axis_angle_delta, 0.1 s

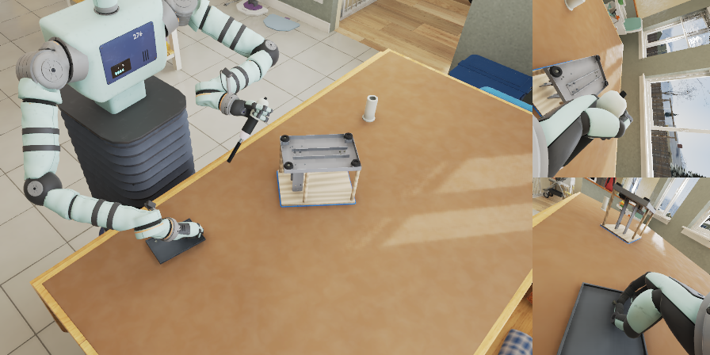R 456 -163 761, -23 21 -95, 65 76 1, 0, tips 15 34 89, 16 45 91, 5 38 52. L 527 93 1096, 88 -32 36, -47 -65 59, 0, tips 30 -55 85, 16 -29 61, 5 -29 60. Base. Camera 1162 -675 1892, -44 54 -72, 77 64 1

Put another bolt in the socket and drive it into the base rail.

right position: 0.0 0.0 0.0; rotation: 0.06 0.04 -1.00 9.0; gripper: 0.0; thumb: 0.1 0.4 -0.2; index: 0.1 -0.5 -0.3; middle: 0.0 0.0 0.0
left position: -1.0 -1.0 -4.5; rotation: -0.96 0.18 0.23 8.7; thumb: -0.2 -0.9 -0.6; index: 0.1 -0.9 -2.0; middle: -0.1 -1.1 -1.3
base: 0.0 0.0 0.0
